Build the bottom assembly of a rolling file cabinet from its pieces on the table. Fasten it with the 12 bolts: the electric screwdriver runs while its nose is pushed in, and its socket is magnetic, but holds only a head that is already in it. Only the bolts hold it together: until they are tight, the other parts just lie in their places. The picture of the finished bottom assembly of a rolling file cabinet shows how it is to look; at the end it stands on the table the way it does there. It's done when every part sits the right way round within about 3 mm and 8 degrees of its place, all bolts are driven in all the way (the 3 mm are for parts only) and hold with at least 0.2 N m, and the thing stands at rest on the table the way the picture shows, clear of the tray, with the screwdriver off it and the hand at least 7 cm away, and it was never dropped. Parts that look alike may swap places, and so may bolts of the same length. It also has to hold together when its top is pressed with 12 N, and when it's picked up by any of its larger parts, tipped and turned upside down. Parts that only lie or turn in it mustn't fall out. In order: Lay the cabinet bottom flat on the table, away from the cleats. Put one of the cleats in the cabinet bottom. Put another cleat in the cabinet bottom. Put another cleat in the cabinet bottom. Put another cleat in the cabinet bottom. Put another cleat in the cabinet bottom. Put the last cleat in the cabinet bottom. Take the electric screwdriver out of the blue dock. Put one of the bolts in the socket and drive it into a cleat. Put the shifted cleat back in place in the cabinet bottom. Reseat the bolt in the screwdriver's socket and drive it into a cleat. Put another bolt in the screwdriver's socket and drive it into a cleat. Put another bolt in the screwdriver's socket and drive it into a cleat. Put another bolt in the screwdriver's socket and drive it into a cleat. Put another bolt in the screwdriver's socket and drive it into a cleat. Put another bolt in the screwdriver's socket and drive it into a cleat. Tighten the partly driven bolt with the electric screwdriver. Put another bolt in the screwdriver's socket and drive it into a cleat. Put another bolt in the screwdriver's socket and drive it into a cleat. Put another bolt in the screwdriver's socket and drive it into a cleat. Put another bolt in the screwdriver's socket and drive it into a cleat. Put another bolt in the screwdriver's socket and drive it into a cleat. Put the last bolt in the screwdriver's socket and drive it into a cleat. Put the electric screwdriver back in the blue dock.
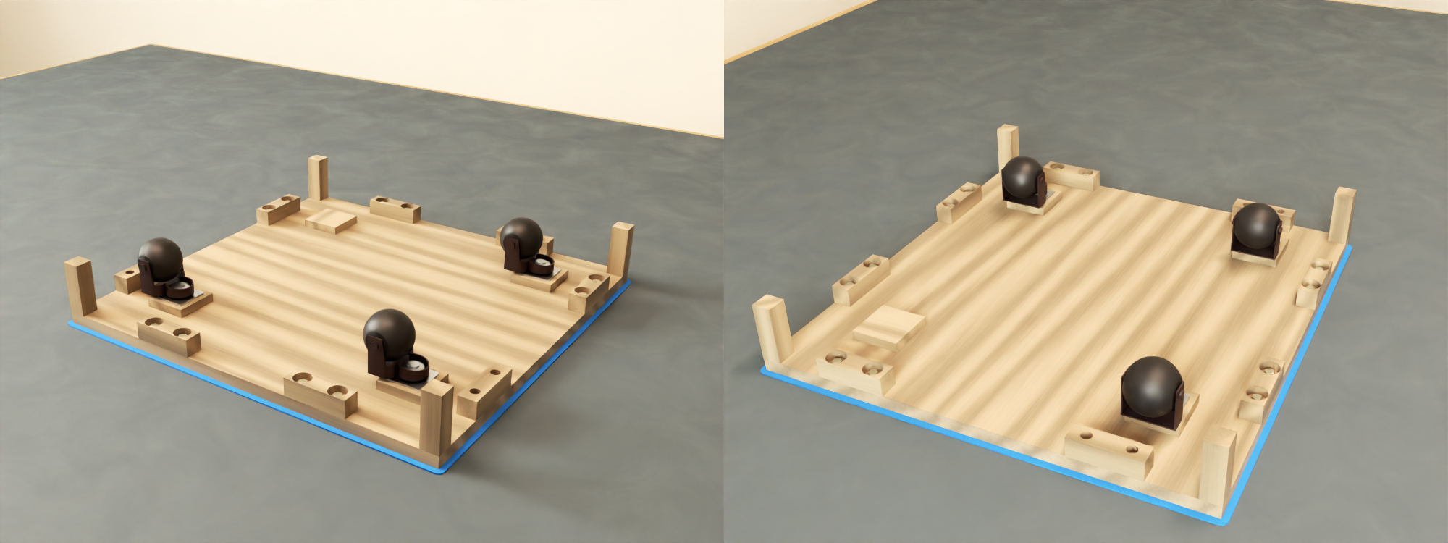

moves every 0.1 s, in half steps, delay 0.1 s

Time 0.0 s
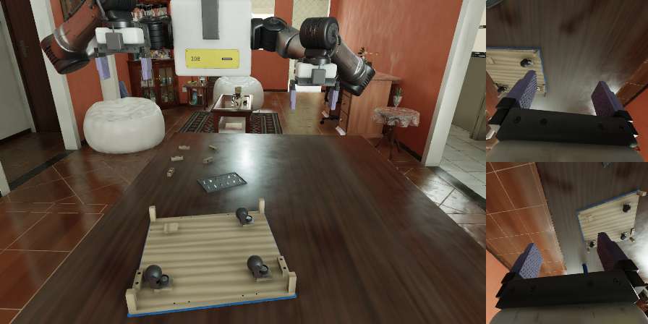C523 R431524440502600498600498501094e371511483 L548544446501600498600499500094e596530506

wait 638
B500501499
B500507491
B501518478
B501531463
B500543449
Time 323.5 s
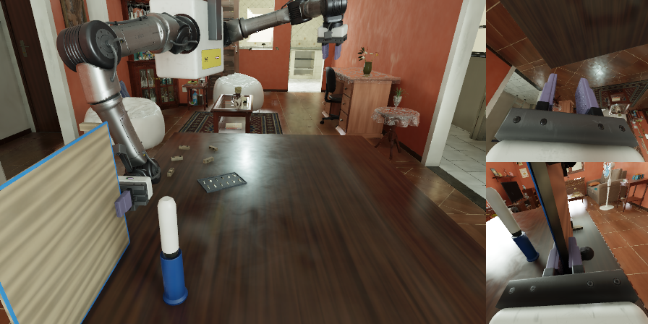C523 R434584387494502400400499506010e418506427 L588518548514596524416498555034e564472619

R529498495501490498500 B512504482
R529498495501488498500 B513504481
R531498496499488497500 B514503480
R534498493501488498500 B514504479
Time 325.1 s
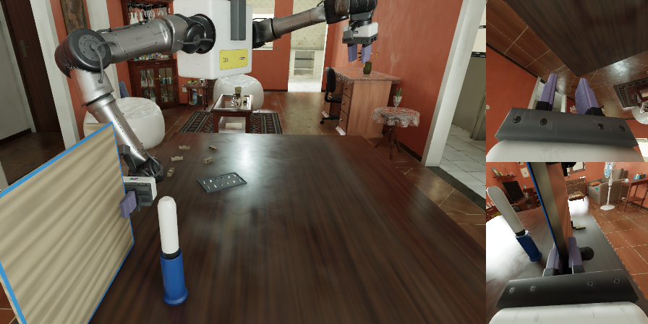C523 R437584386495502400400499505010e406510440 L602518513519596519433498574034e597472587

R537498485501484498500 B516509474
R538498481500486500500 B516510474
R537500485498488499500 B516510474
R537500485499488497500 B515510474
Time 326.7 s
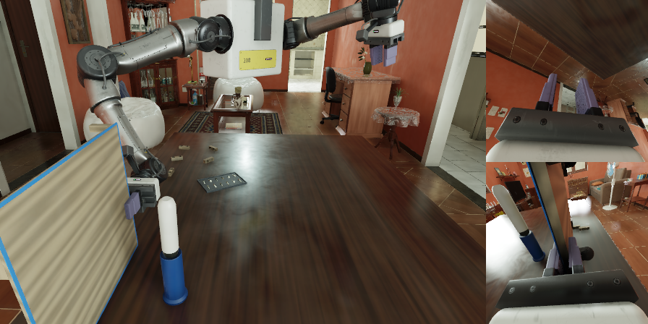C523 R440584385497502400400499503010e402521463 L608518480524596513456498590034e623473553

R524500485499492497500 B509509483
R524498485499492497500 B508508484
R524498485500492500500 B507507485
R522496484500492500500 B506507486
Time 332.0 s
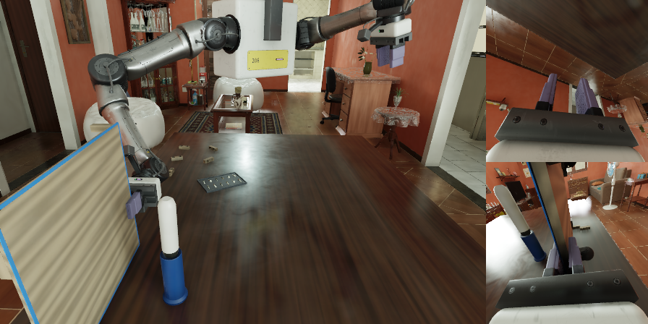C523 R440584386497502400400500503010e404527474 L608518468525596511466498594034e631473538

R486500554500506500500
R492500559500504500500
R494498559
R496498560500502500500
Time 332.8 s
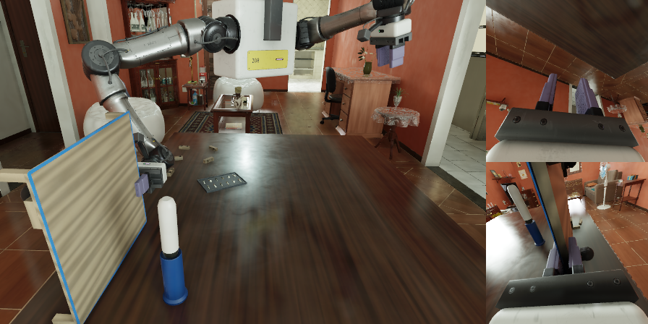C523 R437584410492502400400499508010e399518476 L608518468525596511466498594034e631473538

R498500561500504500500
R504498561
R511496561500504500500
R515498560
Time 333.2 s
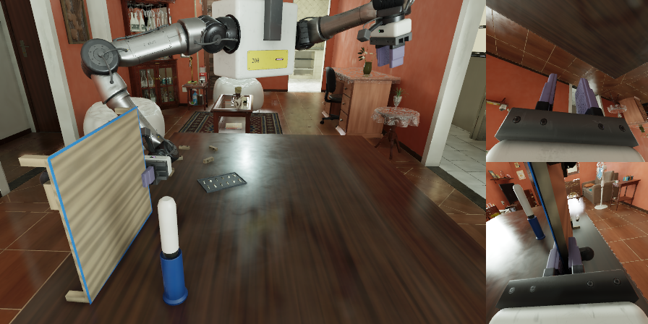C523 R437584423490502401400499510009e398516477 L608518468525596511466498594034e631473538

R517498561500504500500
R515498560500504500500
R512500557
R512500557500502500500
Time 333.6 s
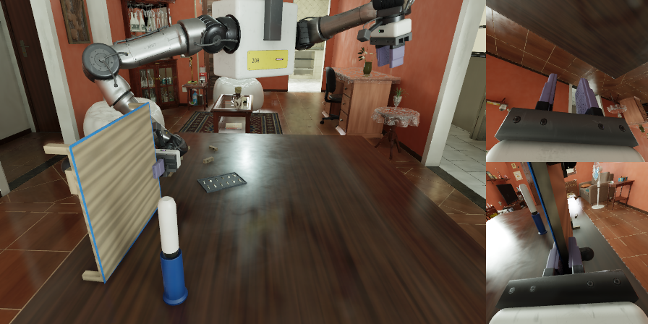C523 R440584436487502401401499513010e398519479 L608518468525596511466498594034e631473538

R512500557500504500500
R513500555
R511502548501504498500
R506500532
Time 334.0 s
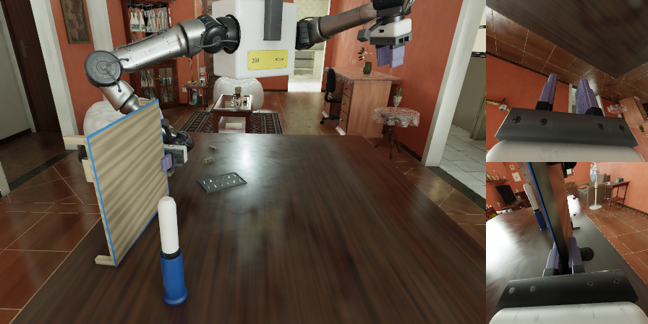C523 R443584447485501401401499515010e397523482 L608518468525596511466498594034e631472538

hold
hold
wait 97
R501500498
R505500480
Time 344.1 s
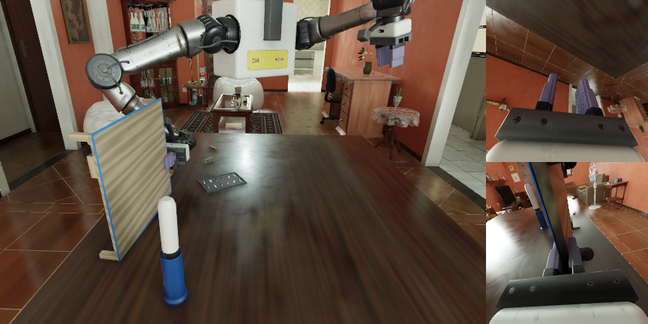C523 R443584450484501401401499516010e397525483 L608518468525596511466498594034e631472538

R511500457503504499500
R513500437503504499500
R515502431501504498500
R516502429500502500500
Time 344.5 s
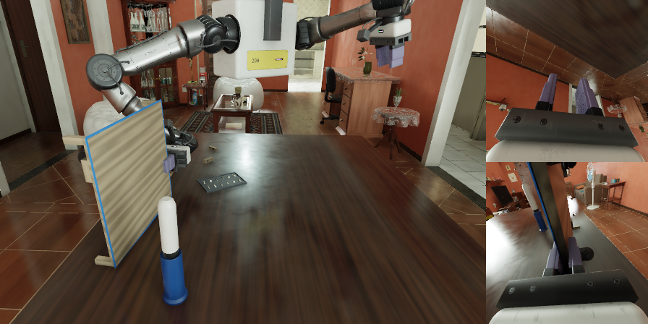C523 R445584443481502402402499519010e398526482 L608518468525596511466498594034e631472538

R518500428500504500500
R519498426
R517498427501504498500
R514496429
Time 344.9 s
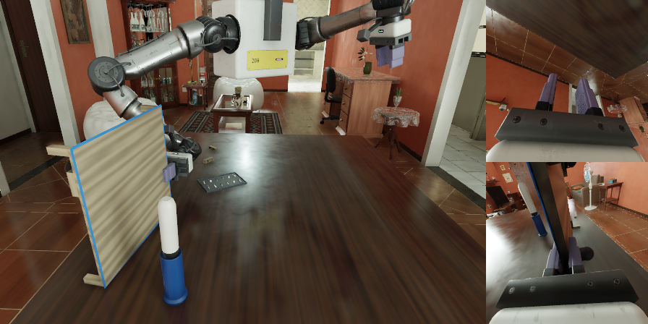C523 R448585428478502402402499522010e400529480 L608518468525596511466498594034e631472538

R513496431500504500500
R516494429500504500500
R518494428498504499500
R515494427498504499500
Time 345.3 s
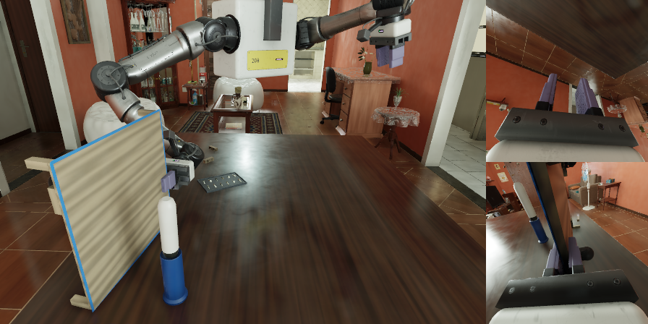C523 R451584414475502403403499525010e403533479 L608518468525596511466498594034e631472538

R506494428498504499500
R498494427
R493496428498504499500
R491496427
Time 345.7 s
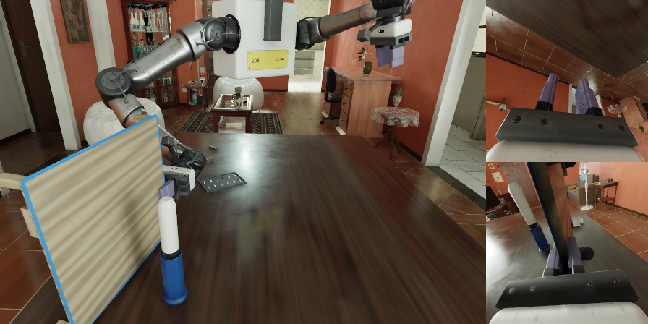C523 R453584399472503404404499528010e408537476 L608518468525596511466498594034e631472538

R491498429496506501500
R491498435
R492500444497504501500
R493498464
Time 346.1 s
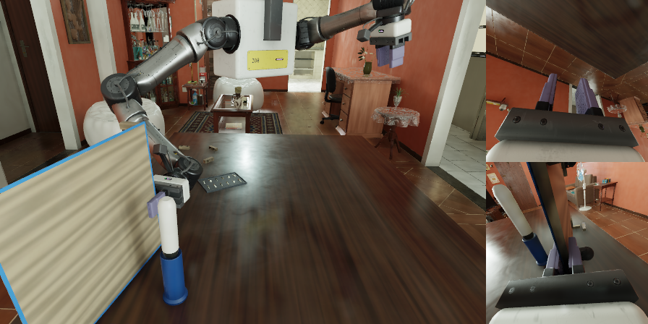C523 R451584385469503405405499531010e413541474 L608518468525596511466498594034e631472538

R497498484
R499498497498502499500
hold
hold
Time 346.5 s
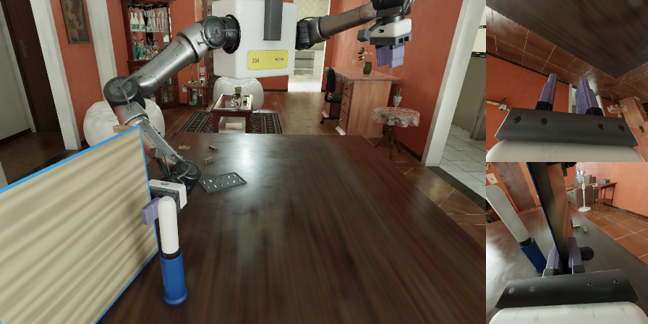C523 R451584380468503405405499532010e415542473 L608518468525596511466498594034e631472538

hold
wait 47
R497498501
R488498504
R478498507
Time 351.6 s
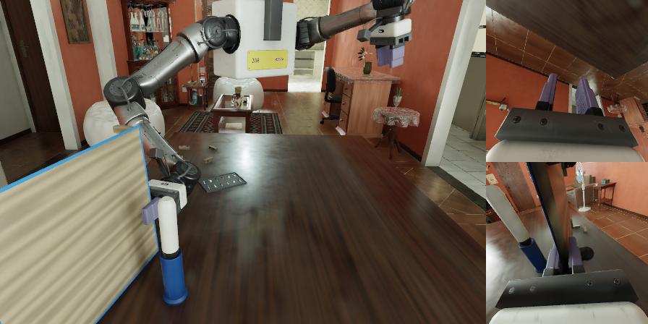C523 R450584380468503405405499532010e415542473 L608518468525596511466498594034e631473538

R470500509
R468498506499504502500
R471496505
R471494505
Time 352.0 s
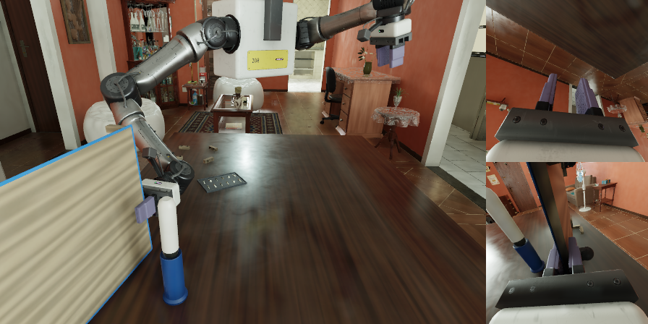C523 R446584382469502405405500531010e412539474 L608518468525596511466498594034e631473538

R470496507
R473498510
R483498513
R492498516
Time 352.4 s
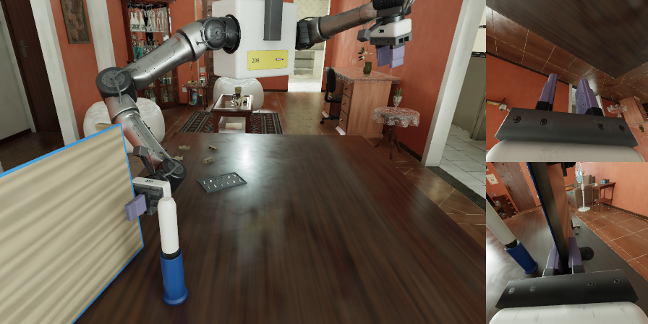C523 R440584384469503405405500531010e409536474 L608518468525596511466498594034e631473538

R498498518
R502498520
R501498522
R504498527
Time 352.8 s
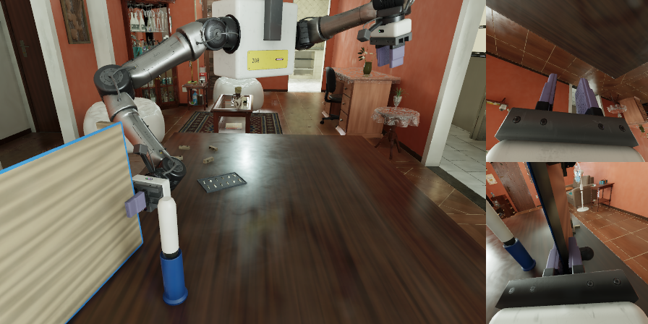C523 R440584387468503405405499532010e407534475 L608518468525596511466498594034e631473538

R505498535e493488502
R505498546
R506498555
R507498560
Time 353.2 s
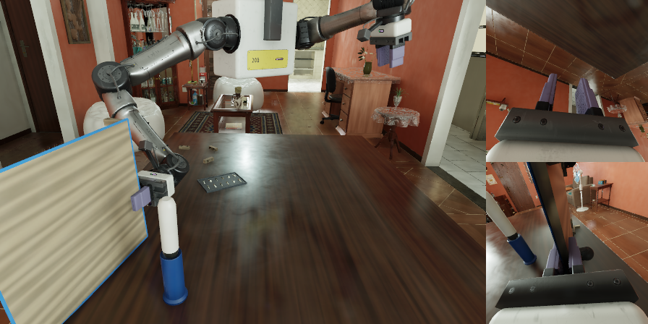C523 R440584395468503405405499532010e405532476 L608518468525596511466498594034e631472538

R507500560498498499500
R508500558
R507500560
R506498563
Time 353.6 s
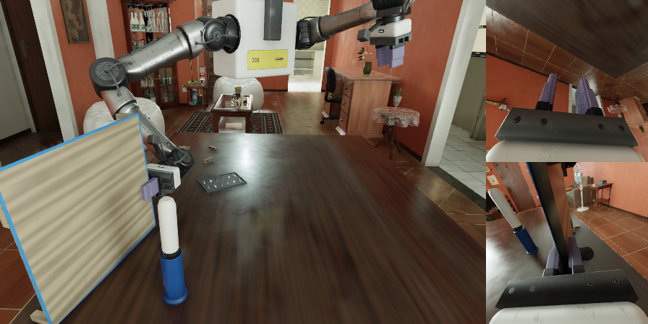C523 R442584407469502405405500531010e403530478 L608518468525596511466498594034e631472538

R506500563
R507498560500498500500
R505498559
R505498559
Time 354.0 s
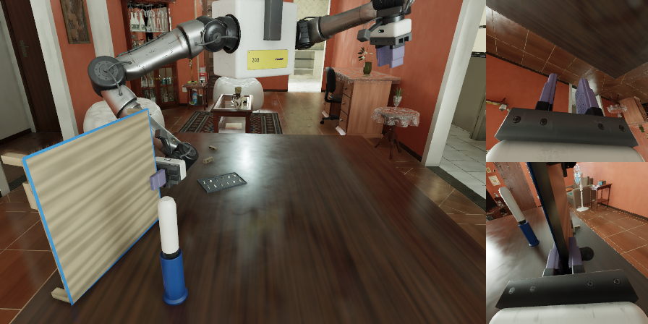C523 R443584420469502405405499531010e401528479 L608518468525596511466498594034e631472538

R505498559
R507498560500500500500
R508498562
R506500561
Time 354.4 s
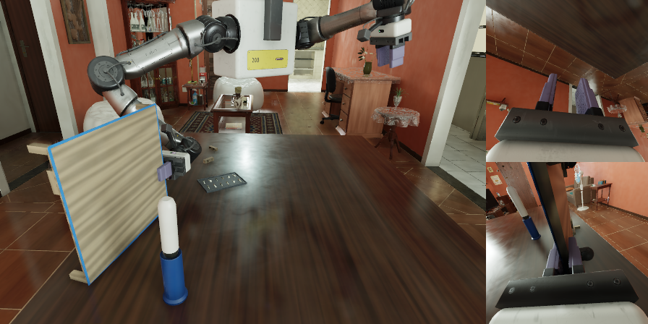C523 R445584432470502405405499530010e400528481 L608518468525596511466498594034e631472538

R506500561500500500500
R506500561
R507498560
R506498557
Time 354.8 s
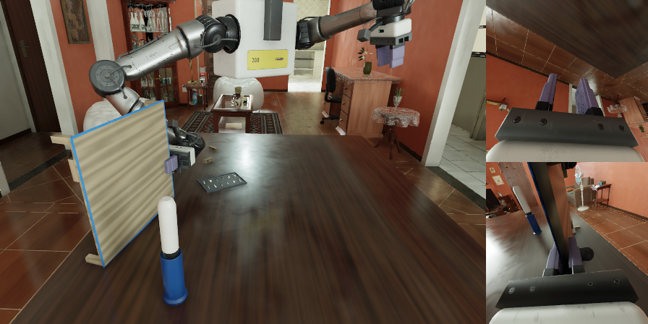C523 R446584445471501404404499529010e399531484 L608518468525596511466498594034e631472538

R505498553e490518528
R503500546
R501500528501500498500
hold
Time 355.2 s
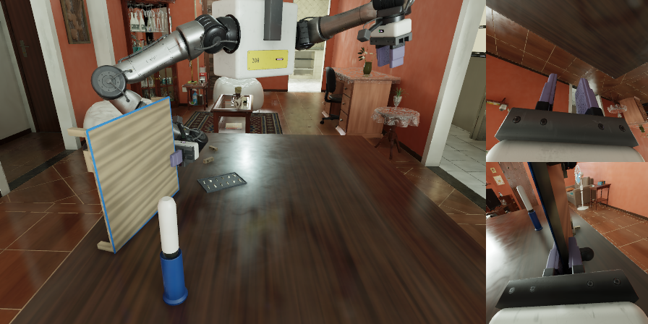C523 R447584456471501404404499529010e397535489 L608518468525596511466498594034e631473538

hold
hold
hold
hold
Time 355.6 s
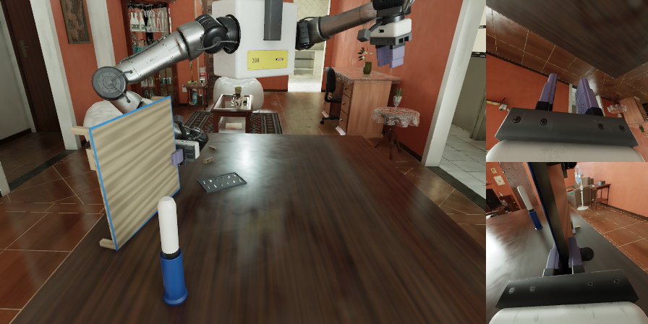C523 R447584457471501404404499529010e397535490 L608518468525596511466498594034e631472538

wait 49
R501498496e497502508
R508498482
R516500467e500514513
R520498454e501516515
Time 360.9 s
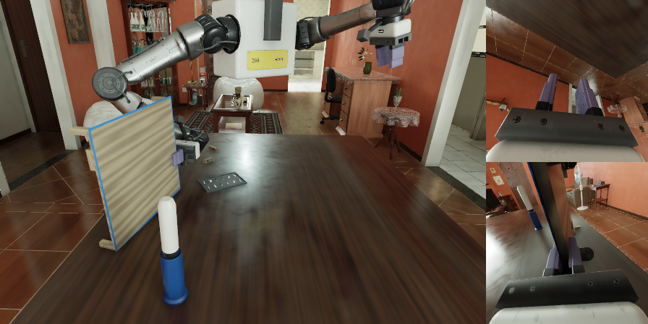C523 R448584455470501405405499530010e397536491 L608518468525596511466498594034e631472538

R523498453501496498500e502514513
R523498451501494498500
R524500449501492498500
R523500453
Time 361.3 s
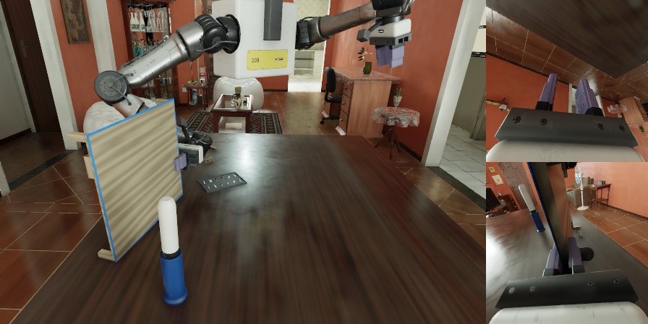C523 R452584446470502404404499530010e398539493 L608518468525596511466498594034e631472538

R520500460501494498500
R512500477
hold
hold
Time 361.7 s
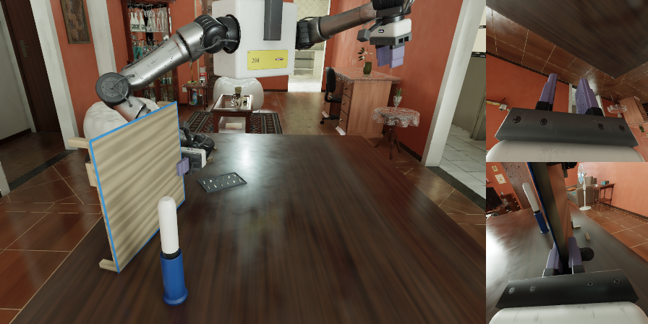C523 R455584439472502404404498528010e400541491 L608518468525596511466498594034e631472538

hold
hold
R503500497
R503500497501496498500
R506500496 B500501498
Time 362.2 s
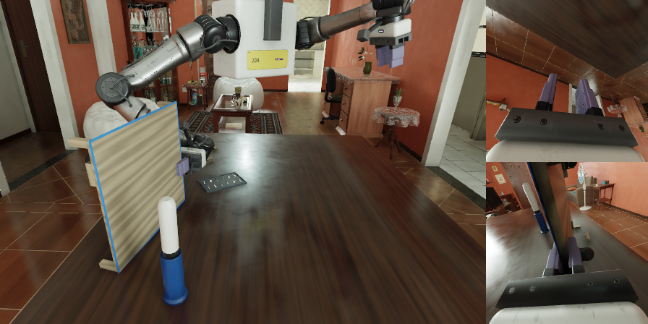C523 R455584439472502404404498528010e400541491 L608518468525596511466498594034e631472538

R506498494501494498500 B501501496
R508498494 B502501494
R511498493501492498500 B501502494
R512498489 B501503492
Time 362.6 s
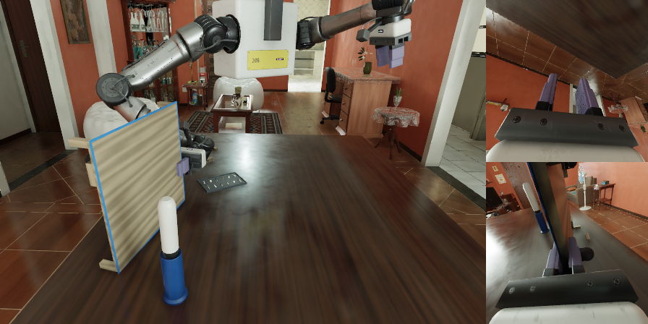C523 R456584439472502404404498528010e400541492 L607518467525596510467498594034e631472537

R513500492499492497500 B502502491
R514500490 B503503489
R515498486501492498500 B503504488
R517498489500492500500 B503504486
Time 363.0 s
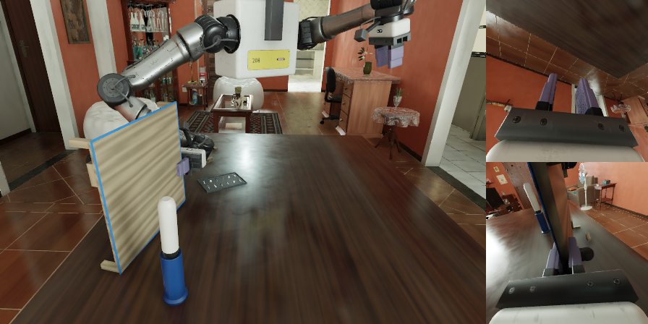C523 R456584439473502404404499527010e400542494 L605518464525596510470498595034e632472534

R521498488501492498500 B503504485
R522498486501492498500 B503505484
R522500486501490498500 B503505483
R524500485500490500500 B504505481
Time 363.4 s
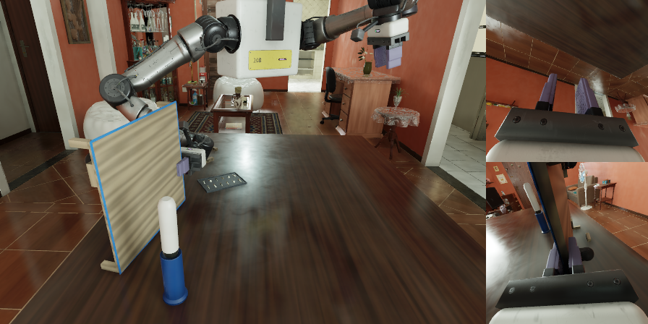C523 R456584439473502404404499527010e400543498 L603518461526596509474498597034e632472529

R524498485501490498500 B504506480
R525498481501490498500 B504507479
R527500482500490500500 B504507479
R529500483500490500500 B504507478
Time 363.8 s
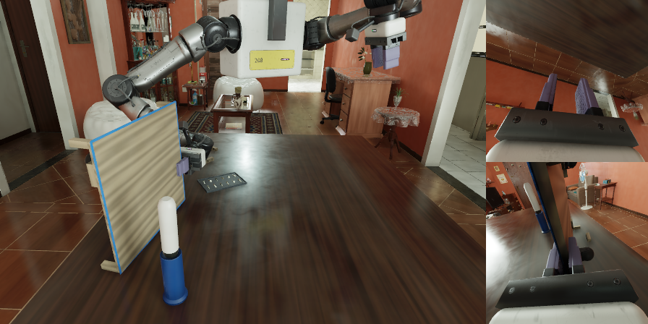C523 R456584439473502404404499527010e400544504 L599518456526596507480498598034e632472523

R528498480501490498500 B504507477
R528498480501488498500 B505507476
R531500479500488500500 B504508476
R532498475500490500500 B504508476
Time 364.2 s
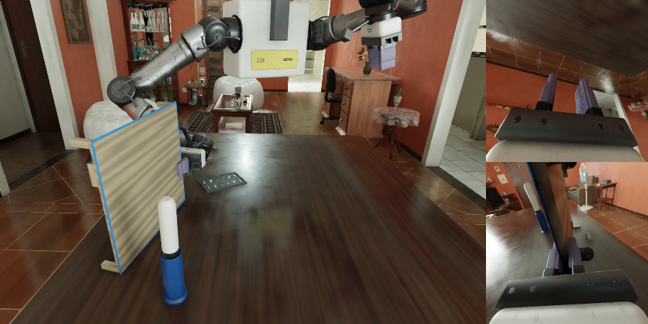C523 R455584439474502404404499526010e401546510 L594518451527596505486498599034e632472515

R531500477499490497500 B504508475
R531498477501488498500 B504509474
R530498474501488498500 B504509474
R532498475500488500500 B504509474
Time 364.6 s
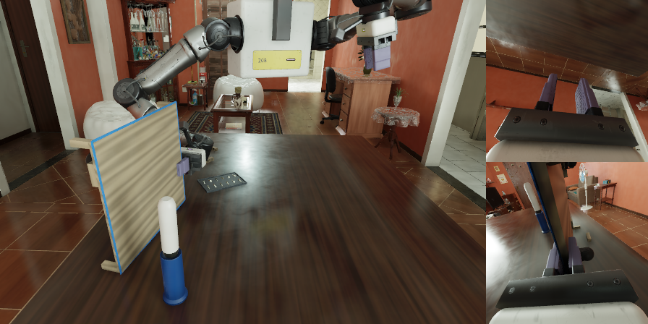C523 R456584439474502404404499526010e403549517 L589518446527596503493498600034e631472508

R533498473500488500500 B504509474
R531498472501488498500 B504509474
R531500472499488497500 B503509474
R531498472501488498500 B502509474
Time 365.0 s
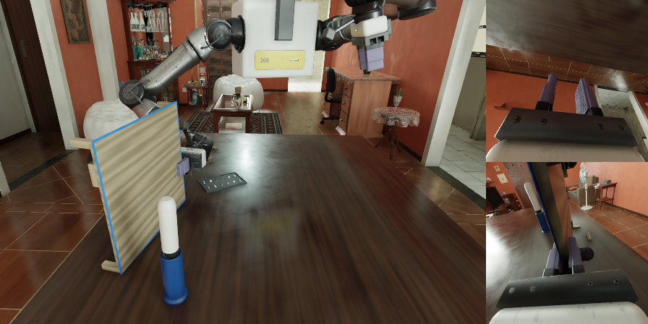C523 R456584439473502404404499527010e405551523 L584518441527596501501498600034e630472500

R530498474500488500500 B503509474
R530498474500490500500 B503509474
R531498472500490500500 B503509475
R528498474500490500500 B502509476
